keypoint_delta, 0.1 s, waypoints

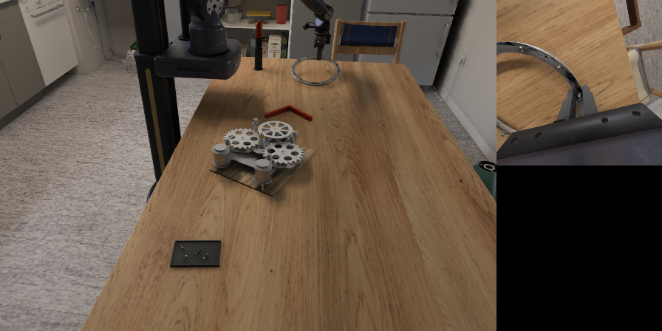R 359 607 1817, 6 98 19, 29 -20 94, 15. Base. Camera 1439, 0 57 82, 100 -1 0

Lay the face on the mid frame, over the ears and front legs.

R471436417527472594516465560 B500500500
